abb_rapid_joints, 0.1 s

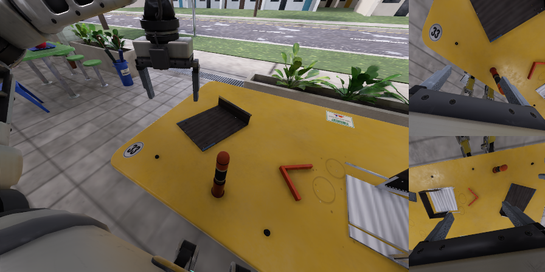R joints 143 25 -100 74 -46 115 -119, 381 -132 521, 0 0 -100, 11 99 0, 110. L joints 115 52 -91 107 -70 103 -109, 398 217 321, 0 0 -100, 23 -97 0, 110. Torso joints 382. Base. Head 20 45. Camera 117 28 497, 66 24 -71, 34 -94 0
T_ROB_R: MoveAbsJ [142.9,25.2,-100.0,73.7,-46.1,115.0,-119.2], vmax, fine, tool0;
T_ROB_R: g_MoveTo 110.0;
T_ROB_L: MoveAbsJ [114.7,51.7,-90.8,107.1,-69.7,103.0,-108.9], vmax, fine, tool0;
T_ROB_L: g_MoveTo 110.0;
Set_torso [382.0];
Set_base [0.0,0.0,0.0];
Set_head [20.0,45.1];

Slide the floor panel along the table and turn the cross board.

T_ROB_R: MoveAbsJ [142.3,23.9,-99.4,72.6,-46.3,115.0,-120.3], vmax, fine, tool0;
T_ROB_L: MoveAbsJ [114.9,53.5,-90.7,108.3,-69.6,103.4,-107.9], vmax, fine, tool0;
Set_base [14.3,-0.7,-4.1];
Set_head [19.8,45.0];
